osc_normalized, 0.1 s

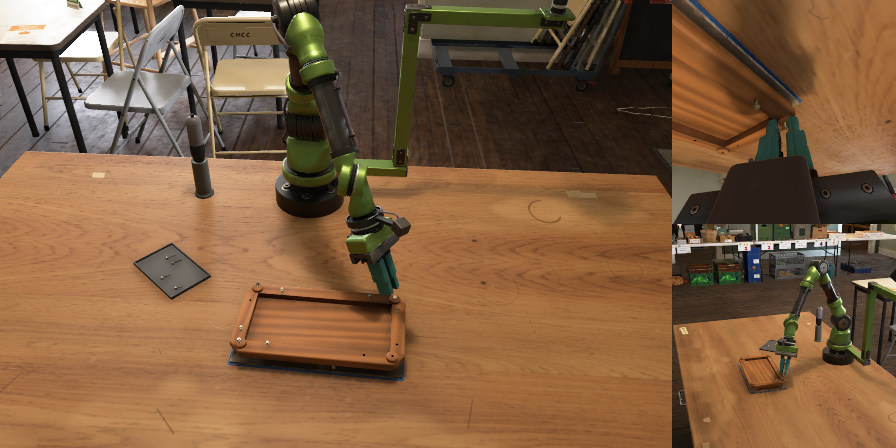R 371 183 69, 27 35 -90, -85 53 -5, 11. Camera 1166 121 830, -79 -4 -61, -6 100 1

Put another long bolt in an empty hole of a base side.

[-0.015, -0.115, 0.045, -0.059, 0.050, -0.097, 0.76]
